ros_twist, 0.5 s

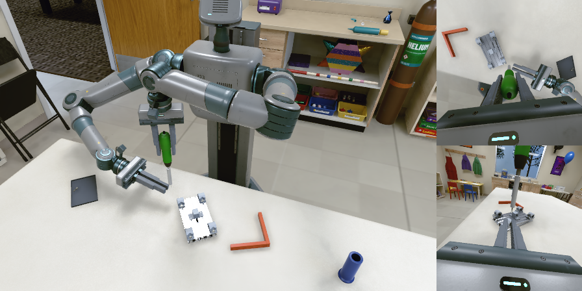R 487 -69 73, 6 98 -21, 100 -6 0, 10. L 490 -35 266, 0 -1 -100, 43 -90 1, 36. Base. Camera 1135 378 889, -73 -27 -63, -35 94 1

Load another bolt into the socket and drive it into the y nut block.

right_twist: {linear: {x: 0.014, y: 0.102, z: 0.020}, angular: {x: -0.43, y: 0.00, z: 0.28}}
right_gripper: {position: 0.010}
left_twist: {linear: {x: 0.022, y: 0.181, z: -0.062}, angular: {x: 0.00, y: 0.00, z: 0.00}}
left_gripper: {position: 0.026}
cmd_vel: {linear: {x: 0.000, y: 0.000}, angular: {z: 0.000}}
